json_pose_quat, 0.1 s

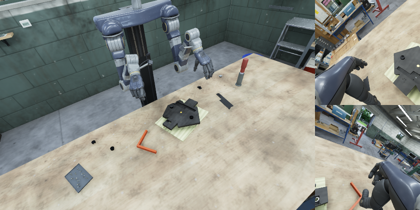R 443 -228 279, 32 0 -95, 85 -43 29, 19, tips 17 23 106, 17 71 108, 6 44 74, -10 40 66, -22 39 60. L 451 178 279, 0 0 -100, -100 0 0, 96, tips 15 12 123, 21 -106 124, 4 -106 125, -13 -107 122, -28 -104 102. Base. Camera 1070 -433 829, -67 30 -68, 50 86 -12
{"right": {"position": [0.443, -0.228, 0.279], "rotation": [0.088, 0.834, 0.527, 0.139], "gripper": 0.019, "thumb": [0.017, 0.023, 0.106], "index": [0.017, 0.071, 0.108], "middle": [0.006, 0.044, 0.074], "ring": [-0.010, 0.040, 0.066], "little": [-0.022, 0.039, 0.060]}, "left": {"position": [0.451, 0.178, 0.279], "rotation": [0.001, -0.708, 0.706, 0.001], "gripper": 0.096, "thumb": [0.015, 0.012, 0.123], "index": [0.021, -0.106, 0.124], "middle": [0.004, -0.106, 0.125], "ring": [-0.013, -0.107, 0.122], "little": [-0.028, -0.104, 0.102]}, "base": [0.000, 0.000, 0.000]}

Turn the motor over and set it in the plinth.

{"left": {"index": [0.019, -0.106, 0.124], "middle": [0.004, -0.093, 0.125], "ring": [-0.013, -0.102, 0.123]}}
